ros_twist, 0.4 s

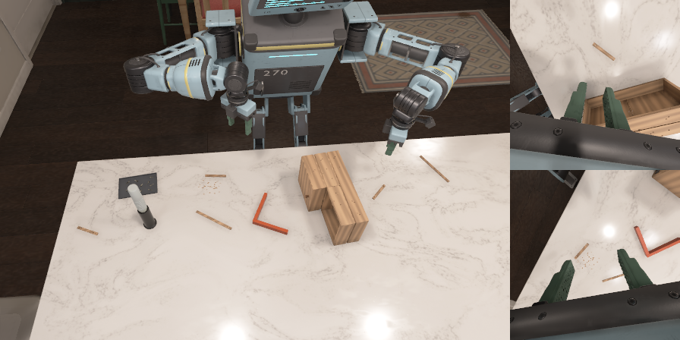R 363 -204 263, 1 1 -100, 67 74 1, 64. L 473 299 225, 0 0 -100, 91 -41 1, 25. Base. Camera 1225 -214 1166, -60 4 -80, 8 100 -1

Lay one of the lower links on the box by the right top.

right_twist: {linear: {x: 0.016, y: -0.128, z: -0.200}, angular: {x: -0.01, y: 0.00, z: -0.96}}
right_gripper: {position: 0.045}
left_twist: {linear: {x: 0.039, y: 0.020, z: -0.194}, angular: {x: 0.00, y: -0.01, z: 1.51}}
left_gripper: {position: 0.025}
cmd_vel: {linear: {x: 0.000, y: 0.000}, angular: {z: 0.000}}
